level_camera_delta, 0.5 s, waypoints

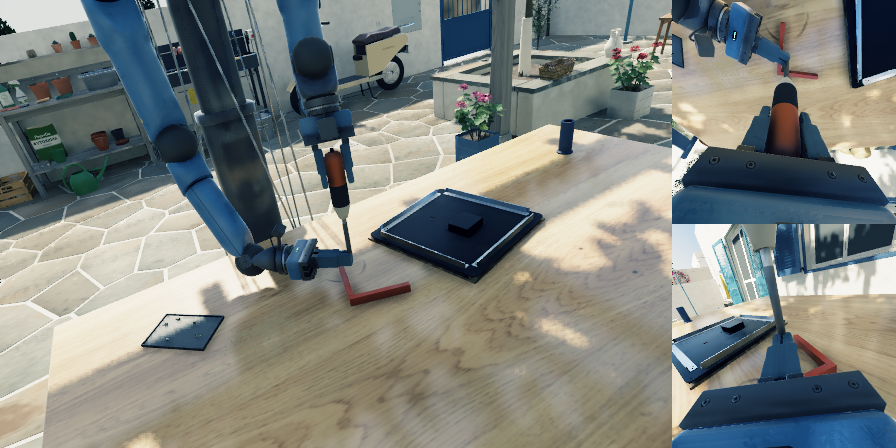R -59 509 750, 98 1 -19, -19 -1 -98, 2. L -49 319 741, 5 95 -30, 99 -2 11, 39. Base. Camera 1342, -8 49 87, 99 16 0

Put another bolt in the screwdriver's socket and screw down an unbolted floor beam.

R501499501500500500507 L500500500500499501491 B500500500
